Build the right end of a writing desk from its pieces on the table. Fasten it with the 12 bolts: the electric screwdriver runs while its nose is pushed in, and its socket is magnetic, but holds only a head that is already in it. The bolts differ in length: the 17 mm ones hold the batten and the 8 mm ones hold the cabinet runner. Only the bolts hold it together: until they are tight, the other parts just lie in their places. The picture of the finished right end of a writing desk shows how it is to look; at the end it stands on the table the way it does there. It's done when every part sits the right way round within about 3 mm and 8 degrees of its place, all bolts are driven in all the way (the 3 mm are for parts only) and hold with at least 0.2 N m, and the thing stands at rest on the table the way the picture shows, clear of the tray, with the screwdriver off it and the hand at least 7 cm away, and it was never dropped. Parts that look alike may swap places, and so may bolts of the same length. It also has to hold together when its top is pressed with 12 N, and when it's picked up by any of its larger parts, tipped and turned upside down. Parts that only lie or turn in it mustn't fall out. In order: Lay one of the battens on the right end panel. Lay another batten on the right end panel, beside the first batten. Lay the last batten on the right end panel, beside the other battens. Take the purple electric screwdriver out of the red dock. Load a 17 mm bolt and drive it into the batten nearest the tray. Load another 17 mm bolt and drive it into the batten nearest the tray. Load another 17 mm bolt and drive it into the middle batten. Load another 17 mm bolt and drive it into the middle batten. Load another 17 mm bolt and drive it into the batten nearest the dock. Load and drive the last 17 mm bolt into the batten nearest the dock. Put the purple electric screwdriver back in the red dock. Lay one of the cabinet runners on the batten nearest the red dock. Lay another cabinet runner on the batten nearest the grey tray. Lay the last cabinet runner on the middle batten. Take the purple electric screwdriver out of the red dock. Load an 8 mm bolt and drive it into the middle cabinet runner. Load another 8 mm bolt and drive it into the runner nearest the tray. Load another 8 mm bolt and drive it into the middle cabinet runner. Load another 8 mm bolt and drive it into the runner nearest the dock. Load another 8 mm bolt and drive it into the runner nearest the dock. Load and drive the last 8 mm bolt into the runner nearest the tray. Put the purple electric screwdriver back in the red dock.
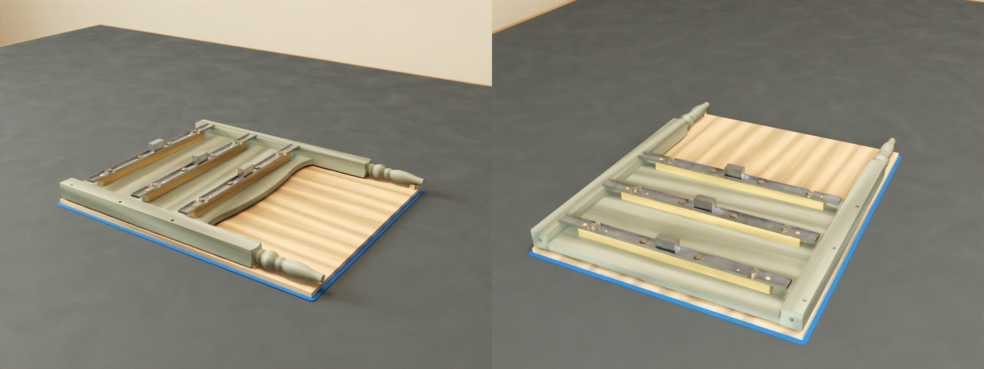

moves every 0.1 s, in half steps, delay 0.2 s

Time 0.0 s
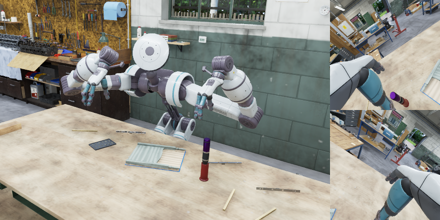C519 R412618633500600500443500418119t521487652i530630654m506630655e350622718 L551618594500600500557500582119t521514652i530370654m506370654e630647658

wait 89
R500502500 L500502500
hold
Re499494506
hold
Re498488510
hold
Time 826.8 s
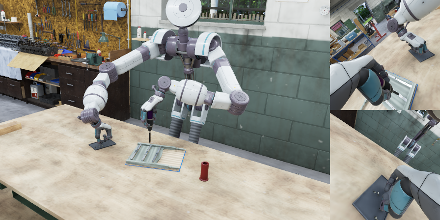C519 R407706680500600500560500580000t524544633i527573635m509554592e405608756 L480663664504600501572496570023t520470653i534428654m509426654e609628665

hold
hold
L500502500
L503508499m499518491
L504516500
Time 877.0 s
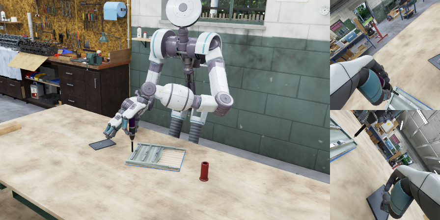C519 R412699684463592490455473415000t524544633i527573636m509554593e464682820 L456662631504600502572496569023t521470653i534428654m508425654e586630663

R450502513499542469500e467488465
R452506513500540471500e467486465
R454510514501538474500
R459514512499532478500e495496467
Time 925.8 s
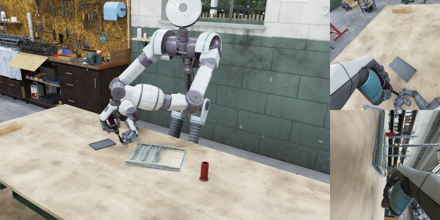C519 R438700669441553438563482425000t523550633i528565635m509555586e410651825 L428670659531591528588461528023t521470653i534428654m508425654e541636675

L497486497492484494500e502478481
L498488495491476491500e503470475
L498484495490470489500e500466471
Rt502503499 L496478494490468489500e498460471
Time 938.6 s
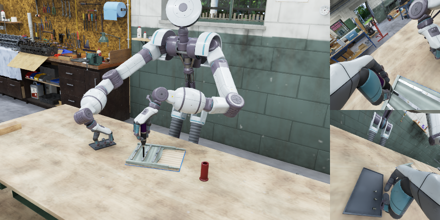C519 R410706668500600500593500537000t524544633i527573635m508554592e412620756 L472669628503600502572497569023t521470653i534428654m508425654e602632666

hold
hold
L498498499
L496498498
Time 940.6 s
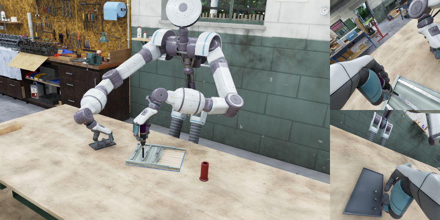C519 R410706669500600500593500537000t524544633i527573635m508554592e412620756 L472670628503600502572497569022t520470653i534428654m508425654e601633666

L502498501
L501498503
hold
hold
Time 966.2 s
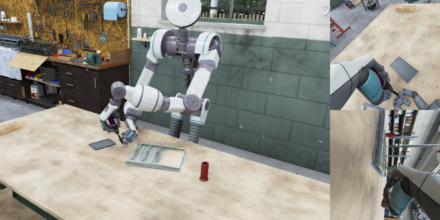C519 R438700669442553438564482425000t524551633i528566635m509554586e446675834 L428669659531590530583459537022t521470653i535429654m508425654e540637676

R499498502i501497498 L494480495492468490500e494458473
R500500500t501504498 L491480491493474492500e492454474
Rt501505498m500500499 L489478486495482496500e489454475
Ri500496498m500500498 L489482486497492497500e489462480
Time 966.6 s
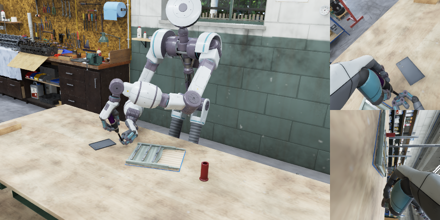C519 R438701669442553438564483425000t524551633i528565635m509554586e446675834 L427666658530590532569456557022t521470653i535429654m508425654e539628671

Rt501505497 L492486490
Rt501506497i501495498m500500498 L495490496500500500500
Rm500500498
Rt501507496i501494497m500501498 L500496500
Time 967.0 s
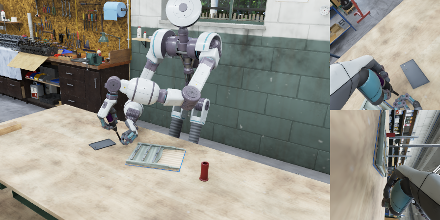C519 R438701669442553438564483425000t524552633i528565635m509554585e446675834 L425663656531590532565456562022t521470653i535429654m508425654e538623668

Rm500501498
hold
hold
Rt501508496i501494497m500500499
hold
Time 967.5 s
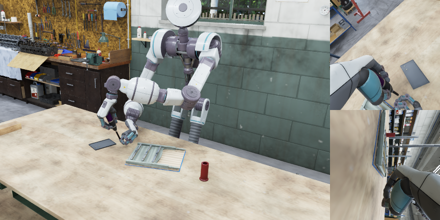C519 R438701669442553438564483425000t524552633i528565635m509556582e446675834 L425663656530590532565456562022t521470653i535429654m508425654e538623668

Rm500500499
Rt501507496
Rt501506497i501495498
Rm500500501
hold
Rt501505497i501496498m500499502
Rt501504497
Rm500499502
Rt501505497
Rt501507496i501495497
Rm500501499
hold
Ri500494497
Rm500500499
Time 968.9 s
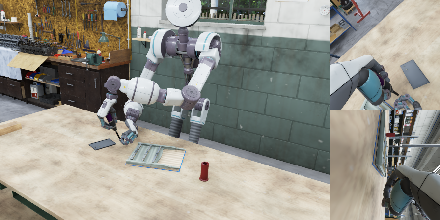C519 R438701669442553438564483425000t524552633i529564635m509555583e446675834 L425663656530590532565456562022t521470653i535429654m508425654e538623668

hold
Ri501495498
hold
Rt501506497
Rt501504498i500497499m500500501
Rt501503498m500499503 Lt504464488
Ri500498499m500499504
Rm500500504
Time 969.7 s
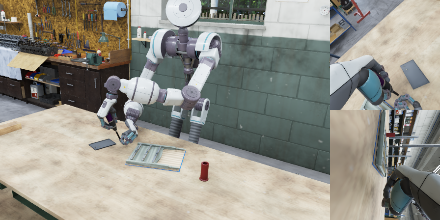C519 R438701669442553438564483425000t524552634i528564635m509555582e446675834 L425663656530590532565456562022t521470653i535429654m508425654e538623668

Rt501504498i501497499
Rt501505497i501497498m500500501
Rm500500499
hold
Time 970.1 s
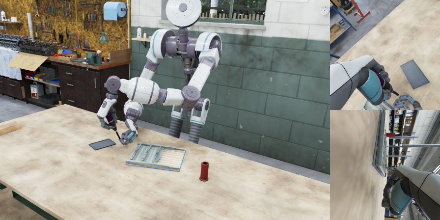C519 R438701669442553438564483425000t524551634i528564635m509554587e446675834 L425663656530590532565456562022t521470653i535429654m508425654e538623668

Rt501506497i500496498
Rt501507496i500494497m500500498
Ri501494497m500500497
Ri501495497
Rt501505497i501496498 Li496514495
hold
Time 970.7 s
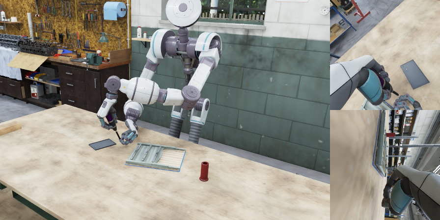C519 R438701669442553438564483425000t524552634i528564635m509555583e446675834 L425663656530590532565456562022t521470653i535429654m508425654e538623668

Rt501506496i501495497 Li496514494
Rt501506497i500495498 Li497515494
Rt501507496i501495497
hold
Rt501505497i501496498
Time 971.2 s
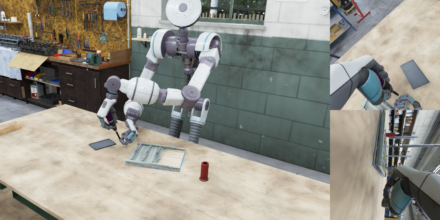C519 R438701669442553438564483425000t524552634i528564635m509555583e446675834 L425663656530590532565456562023t521470653i534428654m508425654e538623668

Rm500500501
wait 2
R505496504t501504497i500497498m500500501 L502490501
R508490510501502498500t501499499i500502500m499500504 L504480500m499520489
R506486516501506494500t501494499i499507500m499500507 L509460500
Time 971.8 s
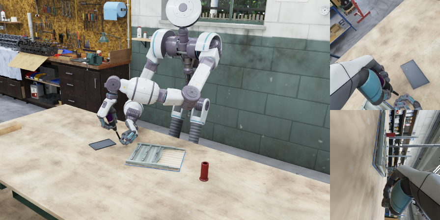C519 R438701669442553438564483425000t524551634i528564635m509555584e446675834 L425662656530590532565456562023t521470653i535428654m508425654e538623668

R498484519503512488500t501493500i499508501m500500508 L517440501e510476483
R482484516505520480500m500500506 L530432502497500501500
R465490510509528471500 L547436504496500505500
R450496504509534465500 L568458505495500506500
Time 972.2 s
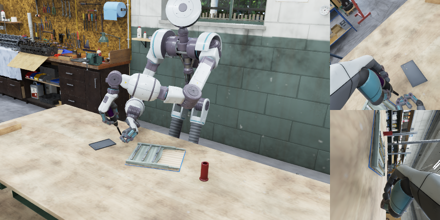C519 R437698673442559444556479420000t525545633i527572635m509554592e451677836 L428651656530590531565457562023t521470653i535428654m509425654e540620665

R438496496510538463500 L586478504491500509500
R433500494513538462500 L598500507489500510500
R430500495513540462500 L605510510488500512500
R429500496512540459500 L608516509488500512500e630526495
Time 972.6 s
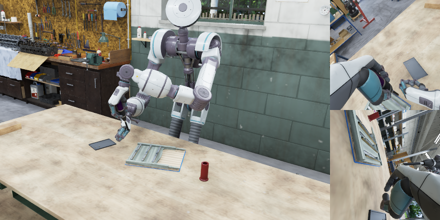C519 R427698673448576461531474408000t525544633i527572636m508554593e458680830 L442646657524594526568465565023t521470653i535428654m509425654e553622662

R430502499512540459500e489494438 L608520509488500512500
R428502498511540461500e469486442 L608522509488500512500
R426502499513540462500e467484441 L605524510488500512500
R430504499513538462500e455478444 L603526509489500510500
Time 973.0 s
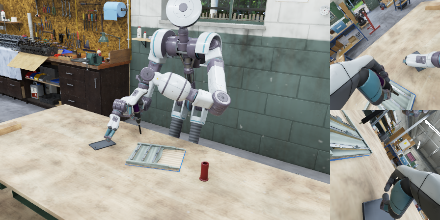C519 R411700674468593483492480402000t525544633i527572636m508554593e458680814 L467651659513598514571481568022t521470653i535428654m509425654e588629662

R429504496510536463500 L603526509489500510500t503464488
R437512498510532467500 L593528509490500508500
R450520499508526473500 L574532507492500507500
R465520500505518485500 L549528504495500506500
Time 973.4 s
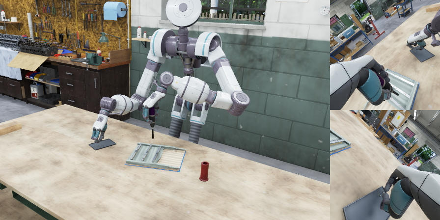C519 R397702674492600497463494407000t525544633i527572636m508554593e451676802 L488657661505600505572493569022t521470653i535428654m509425654e616629668

R478520501503510493500 L528524502
R488514501 L513514501
R495506502 L504506502
hold
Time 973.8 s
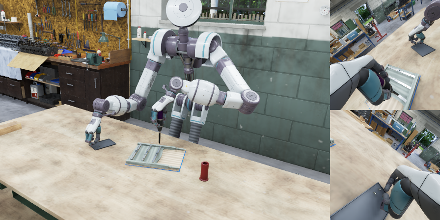C519 R392706674501600500455500411000t525544633i527572636m508554593e450674798 L495662661502600502572497569022t521470653i535428654m509425654e627629672

hold
hold
R500500500
hold
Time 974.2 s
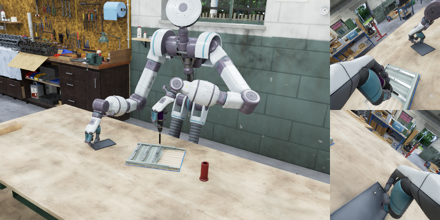C519 R392706674500600500455500411000t525544633i527572636m508554593e450674798 L495663661502600503572497569022t521470653i535428654m509425654e627629672

hold
Li496514495
hold
hold
Li497515494
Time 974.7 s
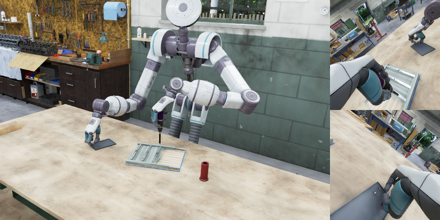C519 R392706674500600500455500411000t525544633i527572636m508554593e450674798 L495663661502600503572496569023t521470653i534428654m509425654e627629672

hold
L500500500
L500506500i497514494
L500512500
L501518498
L501518498
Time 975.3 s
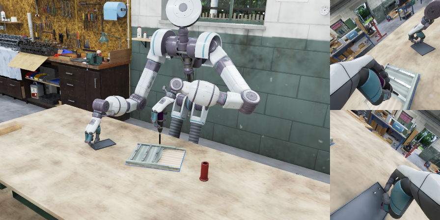C519 R392706674500600500455500411000t525544633i527572636m508554593e450674798 L495664661502600503572496569022t521470653i535429654m509425654e627629672

L500512500
L500504500
L500500500
hold
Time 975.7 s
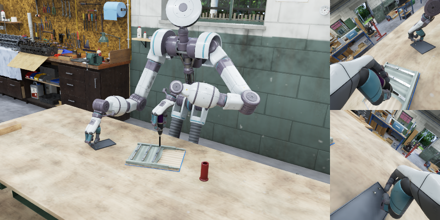C519 R392706674500600500455500411000t525544633i527572636m508554593e450674798 L495667661502600503572496569022t521470653i535429654m509425654e628630673

hold
L500498500
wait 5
L500498500
L500500500
L500502500
L500504500
L500504500
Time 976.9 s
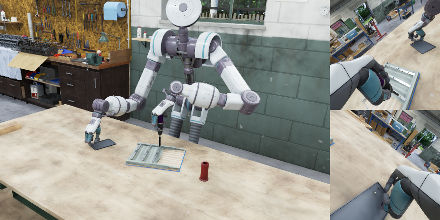C519 R392706674500600500455500411000t525544633i527572636m508554593e450674798 L495668661502600503572496569022t521470653i535429654m509425654e628631673

L500506500
L500504500
hold
hold
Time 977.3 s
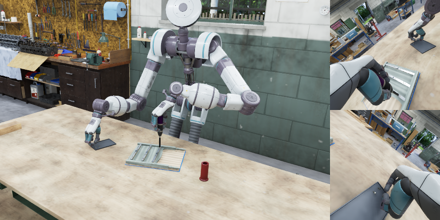C519 R392706674500600500455500411000t525544633i527572636m508554593e450674798 L495670661502600503572496569022t521470653i535429654m509425654e628631674

Li497513495
hold
L500498500
L500500500
